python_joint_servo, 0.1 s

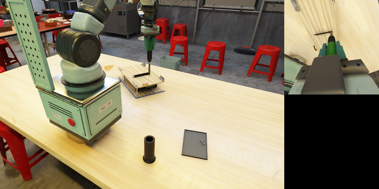R joints 8 37 14 95 -10 48 -48, 517 -12 240, 1 2 -100, 85 -53 0, 30. Camera -430 -567 579, 72 46 -51, 54 -84 -1
arm.servo_j([0.141, 0.654, 0.242, 1.657, -0.179, 0.840, -0.839])
arm.gripper.move(0.030)

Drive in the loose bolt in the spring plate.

arm.servo_j([0.141, 0.657, 0.241, 1.665, -0.180, 0.827, -0.838])
arm.gripper.move(0.000)
